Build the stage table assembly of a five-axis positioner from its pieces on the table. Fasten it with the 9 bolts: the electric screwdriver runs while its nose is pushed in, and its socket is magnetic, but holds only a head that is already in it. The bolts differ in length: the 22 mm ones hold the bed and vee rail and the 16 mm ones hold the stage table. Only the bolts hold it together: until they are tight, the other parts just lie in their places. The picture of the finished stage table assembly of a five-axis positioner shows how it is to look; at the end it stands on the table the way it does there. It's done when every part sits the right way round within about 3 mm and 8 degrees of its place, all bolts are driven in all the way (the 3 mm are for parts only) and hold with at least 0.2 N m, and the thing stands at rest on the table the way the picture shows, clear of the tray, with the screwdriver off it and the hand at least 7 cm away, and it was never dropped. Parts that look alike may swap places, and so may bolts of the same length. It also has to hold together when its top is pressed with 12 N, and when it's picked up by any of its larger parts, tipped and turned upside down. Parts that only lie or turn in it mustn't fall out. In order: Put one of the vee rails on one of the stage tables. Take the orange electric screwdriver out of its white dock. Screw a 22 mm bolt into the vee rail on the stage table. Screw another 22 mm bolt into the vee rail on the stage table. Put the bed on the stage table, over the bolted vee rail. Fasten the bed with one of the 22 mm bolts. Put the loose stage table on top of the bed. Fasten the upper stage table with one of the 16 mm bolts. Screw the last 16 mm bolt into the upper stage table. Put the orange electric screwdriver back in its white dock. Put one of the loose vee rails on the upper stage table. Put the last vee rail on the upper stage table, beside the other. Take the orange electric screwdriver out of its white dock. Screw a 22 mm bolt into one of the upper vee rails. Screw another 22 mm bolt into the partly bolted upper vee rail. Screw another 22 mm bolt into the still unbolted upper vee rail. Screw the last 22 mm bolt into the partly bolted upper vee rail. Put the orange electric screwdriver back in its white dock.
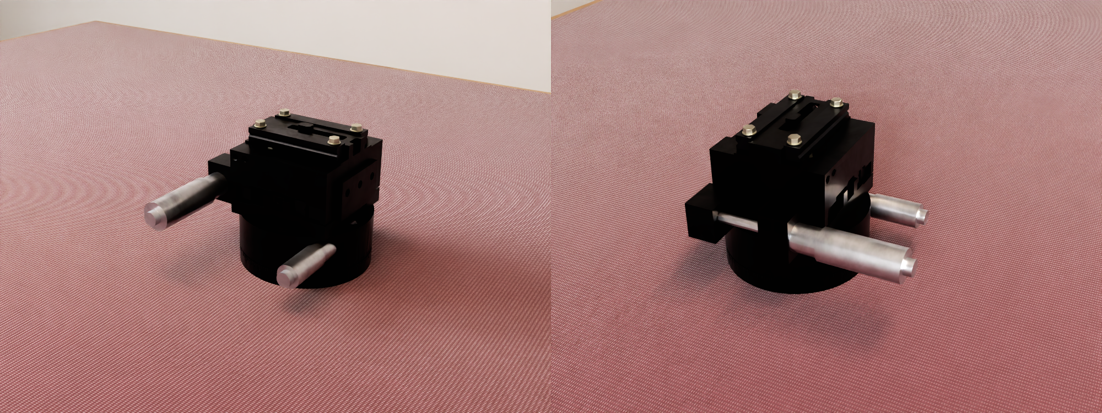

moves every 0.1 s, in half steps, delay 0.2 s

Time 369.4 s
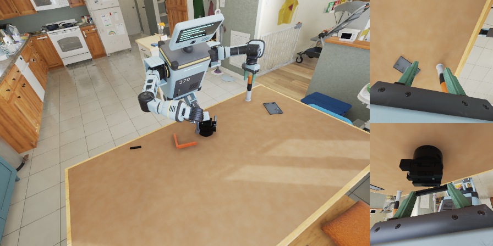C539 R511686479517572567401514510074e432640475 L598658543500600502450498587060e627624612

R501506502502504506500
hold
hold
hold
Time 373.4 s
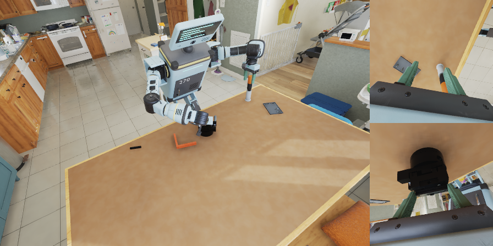C539 R514693482514571569402500520074e437643475 L598658543500600502450499587060e627624612

R502510506
hold
hold
hold
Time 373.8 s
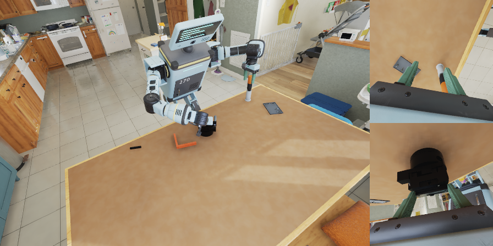C539 R514693482514571569402500520074e437643475 L598658543500600502450499587060e627624612

hold
hold
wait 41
R499506506
R499502506501500502514
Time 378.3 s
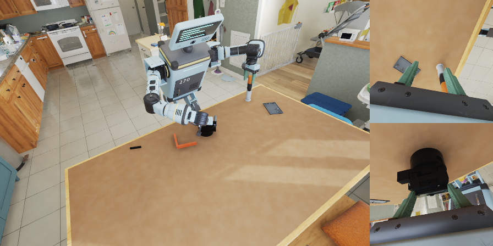C539 R514693482514571569402500520074e437643475 L598658543500600502450499587060e627624612

hold
hold
hold
R499494498500500500505e499488498
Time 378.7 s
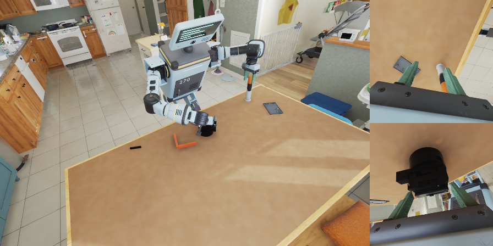C539 R514694482513571570402499519088e437643475 L598658543500600502450499587060e627624612

R499474498
R489454498496498500500
R452454493486496500500
R419466485477494498500
